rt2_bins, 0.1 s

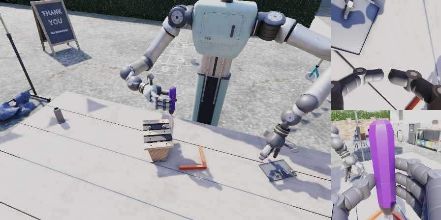R 535 -128 311, 36 93 0, 93 -36 1, 21, tips 0 -21 144, 23 18 146, 0 18 146, -23 18 146. L 506 329 76, 34 -22 -91, 77 -49 41, 5, tips 0 12 129, 23 -103 129, 0 -10 130, -23 -100 131. Base. Camera 1213 66 807, -75 -24 -61, -33 94 3

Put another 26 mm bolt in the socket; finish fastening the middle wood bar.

0 128 123 126 128 128 128 243 128 128 128 128 128 128 128 128 128 128 128 128 128 138 122 144 142 106 246 128 128 128 128 128 128 128 128 128 128 128 128 128 128 128
